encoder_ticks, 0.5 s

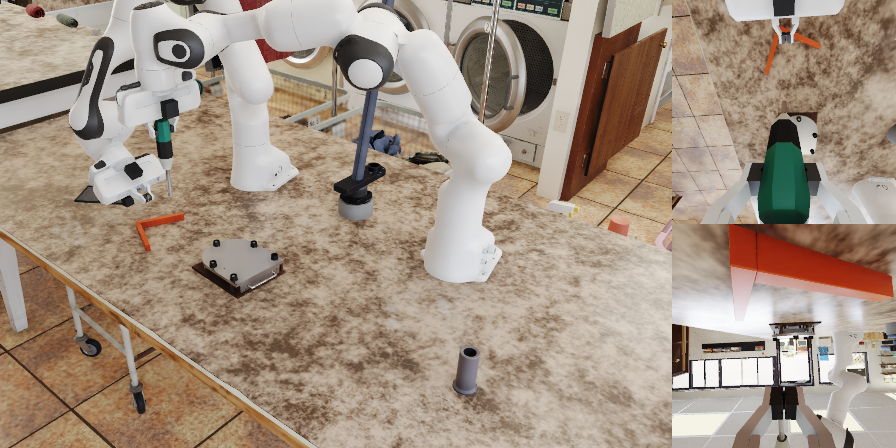R joints -30 19 9 142 60 68 24, 452 -351 103, 0 88 -47, -100 3 5, 2. L joints 31 33 33 77 -17 74 -30, 466 -218 334, 0 -2 -100, -100 7 0, 33. Camera 1308 1005 924, -67 -55 -51, -64 77 2
1709,2259,2156,3664,2725,2816,2323,2,2398,2418,2420,2930,1853,2891,1703,33

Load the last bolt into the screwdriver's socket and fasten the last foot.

1718,2339,2230,3638,2860,2933,2244,0,2397,2415,2421,2931,1853,2892,1703,0
